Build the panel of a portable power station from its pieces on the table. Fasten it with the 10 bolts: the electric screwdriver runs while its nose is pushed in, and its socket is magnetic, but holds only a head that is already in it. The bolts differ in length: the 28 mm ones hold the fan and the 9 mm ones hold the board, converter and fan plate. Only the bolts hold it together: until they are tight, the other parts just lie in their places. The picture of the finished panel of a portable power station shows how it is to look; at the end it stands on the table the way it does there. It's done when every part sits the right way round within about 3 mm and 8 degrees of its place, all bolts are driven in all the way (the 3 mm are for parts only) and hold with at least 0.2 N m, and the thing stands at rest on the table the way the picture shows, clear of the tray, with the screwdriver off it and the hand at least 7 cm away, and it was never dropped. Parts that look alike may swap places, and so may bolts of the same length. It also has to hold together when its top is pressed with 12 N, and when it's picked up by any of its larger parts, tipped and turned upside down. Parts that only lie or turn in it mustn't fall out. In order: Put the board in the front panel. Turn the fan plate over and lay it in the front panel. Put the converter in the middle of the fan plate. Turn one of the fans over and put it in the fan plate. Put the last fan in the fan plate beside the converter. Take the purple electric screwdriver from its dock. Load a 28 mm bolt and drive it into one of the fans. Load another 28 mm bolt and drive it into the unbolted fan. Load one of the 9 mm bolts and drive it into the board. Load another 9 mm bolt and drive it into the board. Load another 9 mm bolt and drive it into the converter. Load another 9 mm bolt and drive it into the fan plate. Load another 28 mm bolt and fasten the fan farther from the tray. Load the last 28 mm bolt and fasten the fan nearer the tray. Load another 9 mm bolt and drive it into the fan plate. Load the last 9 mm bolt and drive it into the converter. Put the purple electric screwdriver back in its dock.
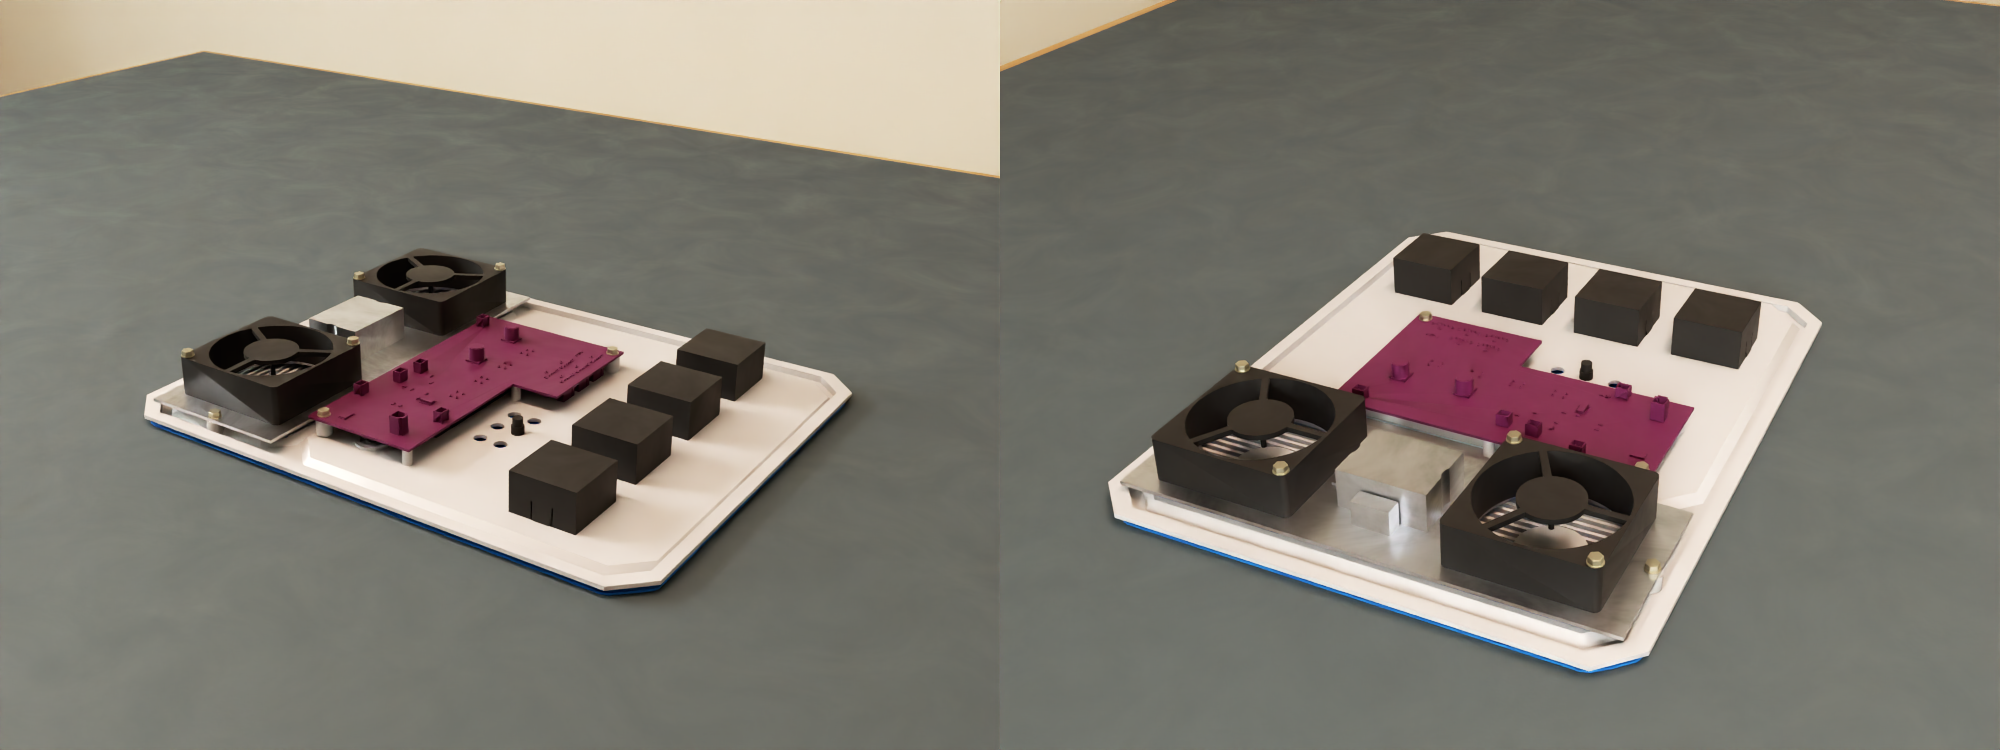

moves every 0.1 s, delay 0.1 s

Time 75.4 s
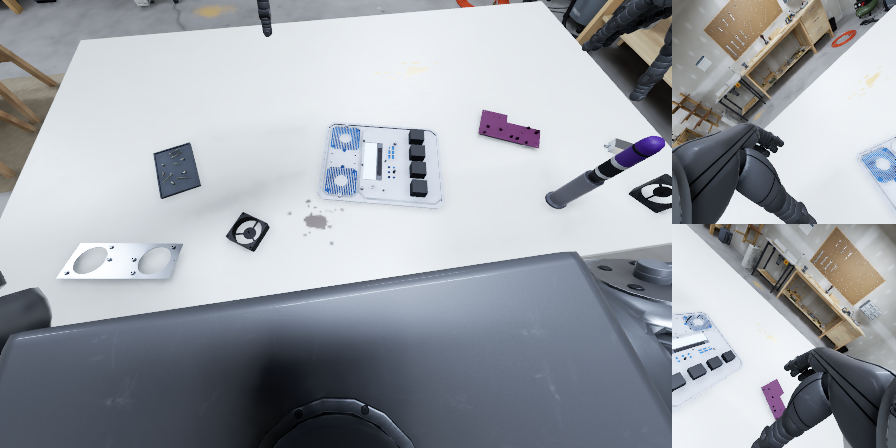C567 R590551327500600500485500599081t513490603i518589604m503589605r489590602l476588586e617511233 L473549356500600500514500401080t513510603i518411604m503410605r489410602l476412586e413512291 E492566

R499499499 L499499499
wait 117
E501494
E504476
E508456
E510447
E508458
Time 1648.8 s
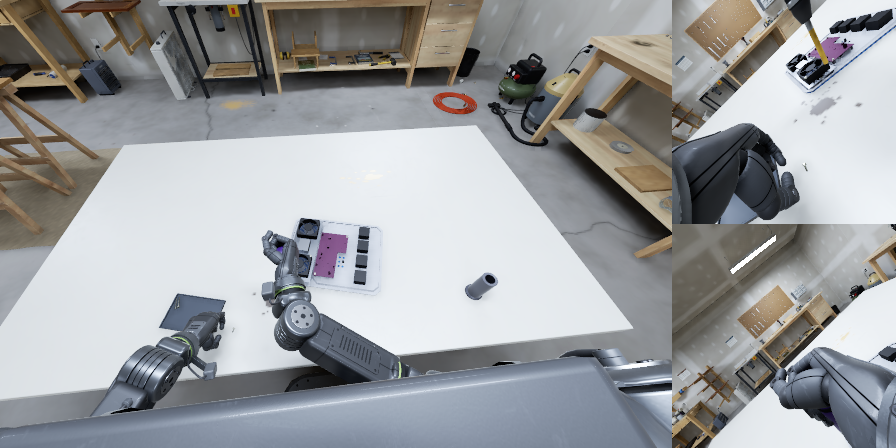C554 R465615317417509555555499583000t529555586i517533556m505530558r493525556l483524554e554630242 L434664278503600501501500400003t515472590i515449592m506463562r492466555l482467550e416604184 E494554

L501502499503475495500
Rl499511485 L501503499503476495500
L501503499502476495500e546513494
L501503499502476495500e541511497
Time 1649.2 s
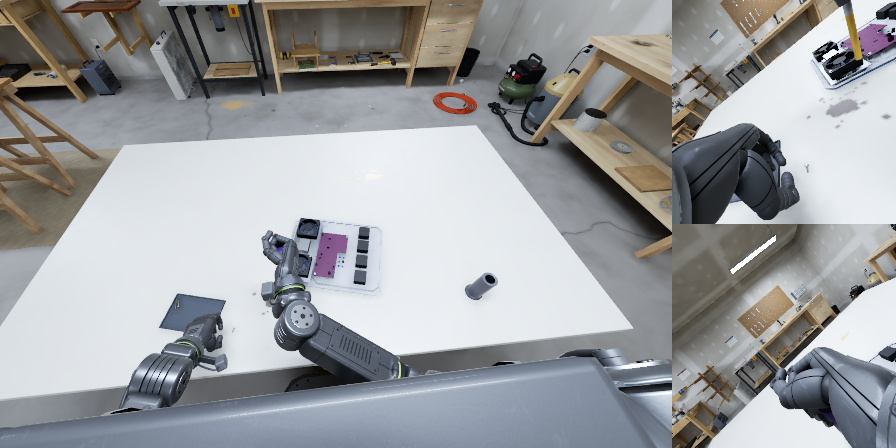C554 R465615317417509555555499583000t529555586i517533556m505530558r493525556l482524554e554630242 L434664278508600505527503404003t515472590i515449592m506463562r492466555l482467550e431609180 E494554

L501503499502475495500e535509499
L500502499503475495500e529507500
L500502499503475495500e526506501
Ri500505491 L500503499503476495500e524505502
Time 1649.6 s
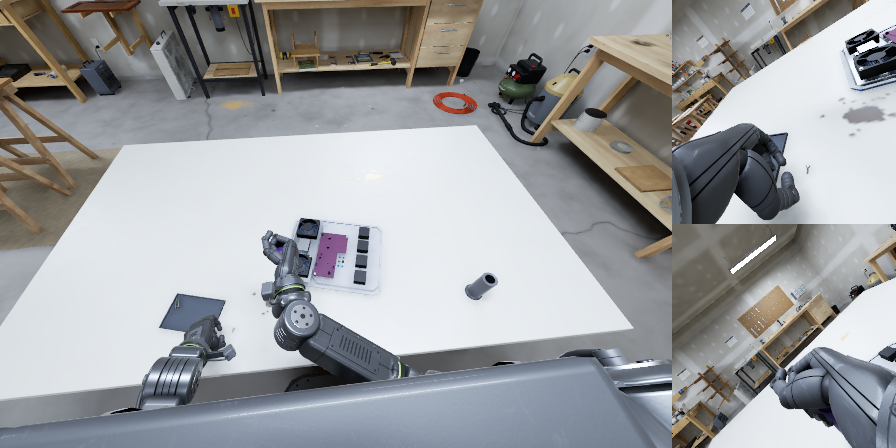C554 R465615317417509555555499583000t529555586i517533556m505530558r493525556l483524554e554630242 L434665278511599510551502414003t515472590i515449592m506463562r492466555l482467550e442612179 E494554

L501503498502476495500e522505503
L501503498502477495500e519504503
L501505499502479496500e514504504
L500509499502482497500e508504505
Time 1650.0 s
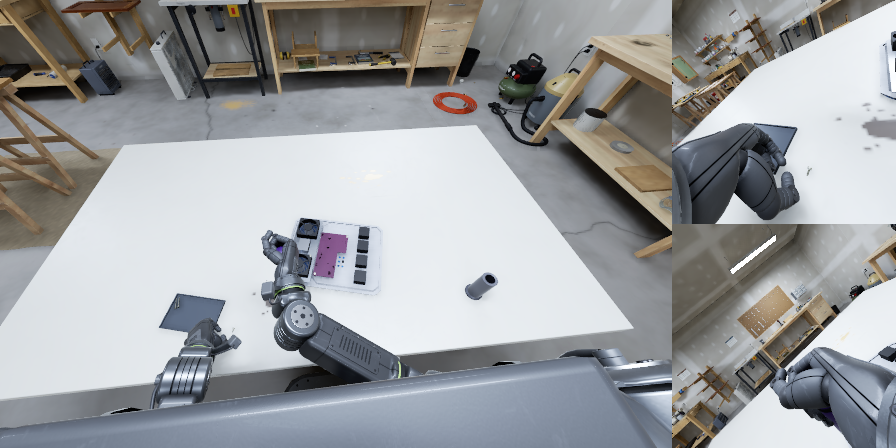C554 R465615317417509555555499583000t529555586i517533556m505530558r493525556l483524554e554630242 L434666278514598515571501430003t515472590i515449592m506463562r492466555l482467550e449614180 E494554

L501513500502487498500e501504505
L501516500501492499500e496503504
L501513500
Rt499501499m499508486 L500508499500498500500
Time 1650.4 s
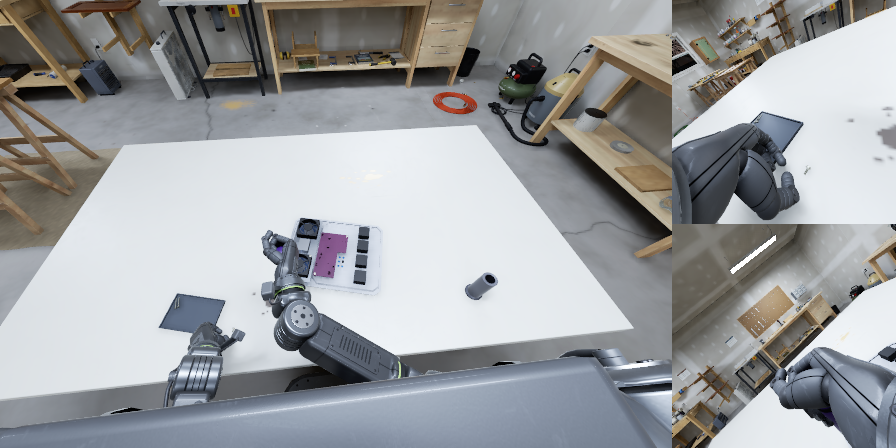C554 R465615317417509555555499583000t529555586i517533556m505530558r493525556l483524554e554630242 L434670278514597520582500443003t515472590i515449592m506463562r492466555l482467550e450615181 E494554

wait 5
Ri500505492
hold
hold
Rl499511486
hold
Rt500502499
